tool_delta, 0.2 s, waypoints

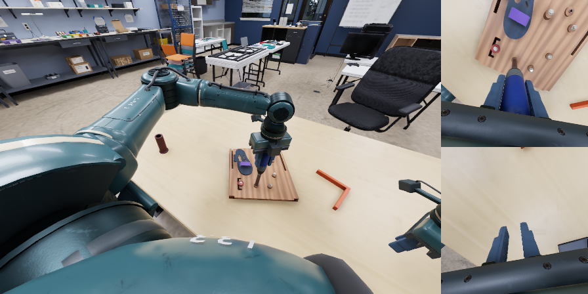R 449 425 105, 0 100 0, 90 0 43, 21. L 148 386 337, 0 100 0, 98 0 17, 32. Base. Head 35 43. Camera 555, 0 68 73, 100 0 0

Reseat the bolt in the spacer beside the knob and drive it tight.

R500500500 L501500506500500500468 B500500500 E499500
